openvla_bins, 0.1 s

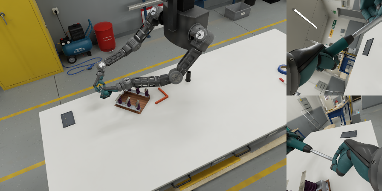R -327 -28 1756, 54 84 -4, -83 53 -20, 0, tips 18 39 105, 19 52 108, 6 44 66, -10 42 59. L -297 34 1577, -46 89 -4, 85 45 26, 0, tips 36 -63 103, 20 -36 70, 6 -34 70, -9 -32 64. Base. Camera 1340, -8 -69 -71

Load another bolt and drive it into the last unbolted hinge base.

128 128 128 128 128 128 0 128 128 128 128 128 128 128 128 128 128 128 128 131 129 129 132 130 114 0 128 128 128 128 128 128 128 128 128 128 128 128 128 128 128
